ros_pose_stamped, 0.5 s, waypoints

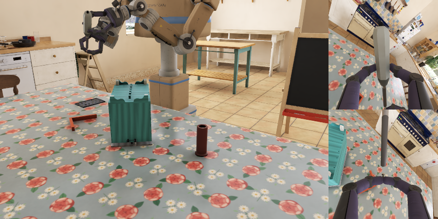R 528 -65 331, 77 16 -62, 51 -73 45, 0, tips 0 -7 130, 0 6 130. L 586 54 448, 90 -31 -31, 0 -70 72, 23, tips 0 20 145, 0 -20 146. Base. Camera 1268 1015 494, -72 -61 -33, -64 77 -1
right_pose: {position: {x: 0.5280, y: -0.0645, z: 0.3308}, orientation: {x: 0.826, y: 0.356, z: 0.428, w: 0.089}}
right_gripper: {position: 0.0000}
right_thumb: {thumb_x: 0.0000, thumb_y: -0.0072, thumb_z: 0.1297}
right_index: {index_x: 0.0000, index_y: 0.0059, index_z: 0.1304}
left_pose: {position: {x: 0.5859, y: 0.0537, z: 0.4479}, orientation: {x: 0.781, y: 0.207, z: 0.489, w: 0.330}}
left_gripper: {position: 0.0226}
left_thumb: {thumb_x: 0.0000, thumb_y: 0.0197, thumb_z: 0.1451}
left_index: {index_x: 0.0000, index_y: -0.0195, index_z: 0.1461}
base: {forward: 0.0000, left: 0.0000, turn_left: 0.000}

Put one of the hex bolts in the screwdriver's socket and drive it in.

right_pose: {position: {x: 0.5278, y: -0.0647, z: 0.3309}, orientation: {x: 0.826, y: 0.356, z: 0.428, w: 0.089}}
right_thumb: {thumb_x: 0.0000, thumb_y: -0.0036, thumb_z: 0.1272}
right_index: {index_x: 0.0000, index_y: -0.0013, index_z: 0.1260}
left_pose: {position: {x: 0.5823, y: 0.0463, z: 0.4425}, orientation: {x: 0.781, y: 0.207, z: 0.489, w: 0.330}}
left_gripper: {position: 0.0078}
left_thumb: {thumb_x: 0.0000, thumb_y: -0.0061, thumb_z: 0.1330}
left_index: {index_x: 0.0000, index_y: 0.0196, index_z: 0.1241}
